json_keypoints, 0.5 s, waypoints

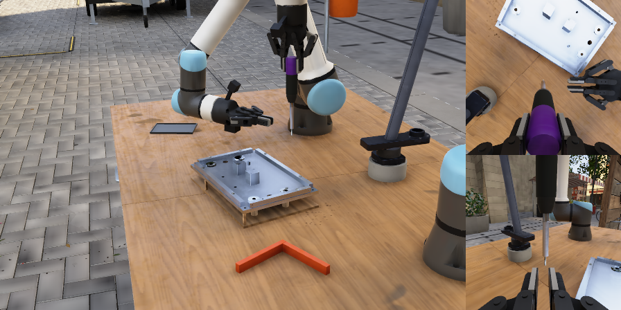R 300 -159 900, -70 71 -7, 71 71 0, 12. L 239 -96 1070, -2 -2 -100, 71 -71 0, 31. Camera 708 1235 1393, -21 -90 -38, -97 24 -4
{"right": {"points": [384.1, -244.2, 908.3, 288.3, -170.6, 900.4, 310.9, -148.1, 900.5]}, "left": {"points": [241.1, -93.5, 1190.2, 257.4, -113.8, 1070.2, 221.2, -77.6, 1070.1]}}

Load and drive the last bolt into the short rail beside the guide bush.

{"right": {"points": [432.7, -292.2, 959.1, 336.4, -219.2, 952.3, 358.9, -196.5, 952.4]}, "left": {"points": [287.0, -21.4, 1183.3, 292.3, -30.7, 1063.3, 278.1, -16.6, 1063.3]}}
